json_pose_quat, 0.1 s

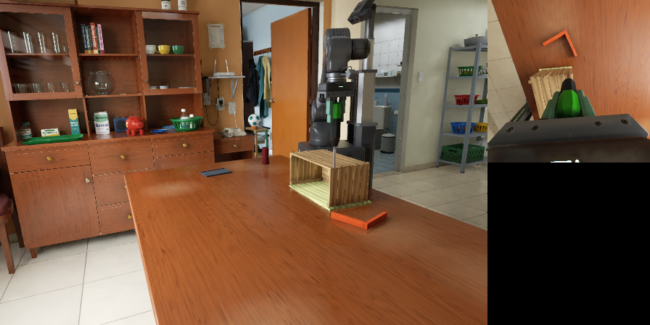R 226 628 1091, -1 0 -100, 97 26 -1, 33. Base. Camera 626 1699 1210, -7 -97 -23, -100 8 -3
{"arm": {"position": [0.226, 0.628, 1.091], "rotation": [0.001, -0.609, -0.793, 0.003], "gripper": 0.033}, "base": [0.000, 0.000, 0.000]}

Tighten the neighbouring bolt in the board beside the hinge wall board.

{"arm": {"position": [0.226, 0.628, 1.088], "gripper": 0.000}}
